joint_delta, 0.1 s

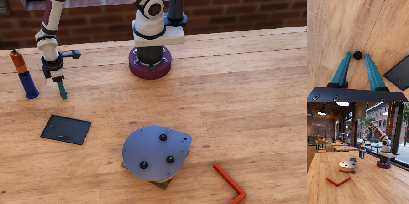R joints 71 40 115 -7 29 -4, 118 -340 16, 0 1 -100, 97 26 0, 36. Camera 985 -111 954, -64 8 -77, 12 99 0

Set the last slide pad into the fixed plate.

R500503500502495501500
